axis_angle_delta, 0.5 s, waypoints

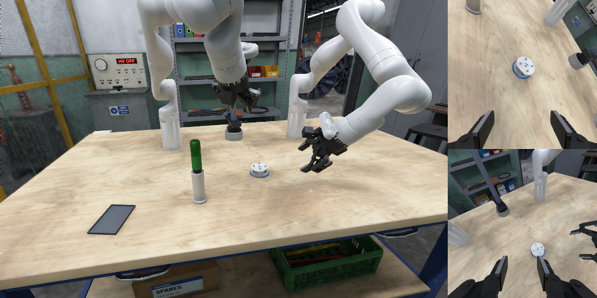R 477 -78 289, -66 31 -68, 54 83 -15, 46. L 492 139 100, -55 -40 -74, -84 28 47, 82. Camera 1072 -216 415, -91 13 -40, 16 99 -2

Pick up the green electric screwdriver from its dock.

right position: 1.9 -6.1 0.1; rotation: -0.62 -0.70 -0.36 23.1
left position: -2.8 -5.2 -2.4; rotation: -0.82 -0.04 -0.57 31.7
